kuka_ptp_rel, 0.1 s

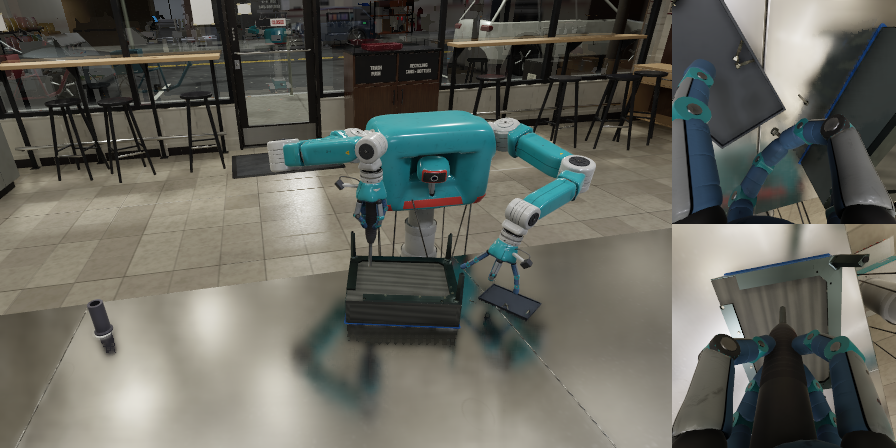R joints 79 73 -55 109 102 -101 -55, 430 -301 255, 0 0 -100, -36 93 0, 25, tips 0 -19 122, 18 0 122, 0 19 122, -19 0 122. L joints 78 34 -76 84 -91 65 29, 501 39 70, 2 -32 -95, 82 -54 20, 0, tips 0 5 111, 75 0 122, 0 -5 110, -83 0 119. Torso joints 391. Base. Camera 1484 -544 793, -89 12 -45, 15 99 -3

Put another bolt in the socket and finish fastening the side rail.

R: GRIP(10.2)
L: PTP_REL {A1 -0.41, A2 0.58, A3 0.53, A4 0.45, A5 0.36, A6 -0.52, A7 -4.19}
